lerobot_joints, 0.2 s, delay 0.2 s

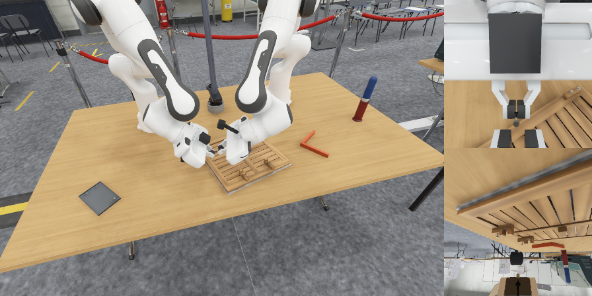R joints -21 19 44 139 96 25 -147, 505 -121 879, 19 71 -68, -97 25 -1, 2. L joints 26 30 9 114 80 50 44, 514 -82 898, -21 -81 -54, -97 26 0, 12. Camera 1155 -205 1467, -74 14 -65, 23 97 -5
{"right_j1.pos": -20.9, "right_j2.pos": 19.5, "right_j3.pos": 44.2, "right_j4.pos": 139.4, "right_j5.pos": 95.7, "right_j6.pos": 25.2, "right_j7.pos": -146.7, "right_grip.pos": 2, "left_j1.pos": 25.8, "left_j2.pos": 30.3, "left_j3.pos": 9.2, "left_j4.pos": 114.4, "left_j5.pos": 80.2, "left_j6.pos": 49.5, "left_j7.pos": 44.2, "left_grip.pos": 15}

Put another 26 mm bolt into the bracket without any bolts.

{"right_j1.pos": -20.9, "right_j2.pos": 19.5, "right_j3.pos": 44.2, "right_j4.pos": 139.4, "right_j5.pos": 95.7, "right_j6.pos": 25.2, "right_j7.pos": -146.7, "right_grip.pos": 0, "left_j1.pos": 26.2, "left_j2.pos": 30.9, "left_j3.pos": 9.5, "left_j4.pos": 113.7, "left_j5.pos": 80.4, "left_j6.pos": 49.0, "left_j7.pos": 44.3, "left_grip.pos": 15}
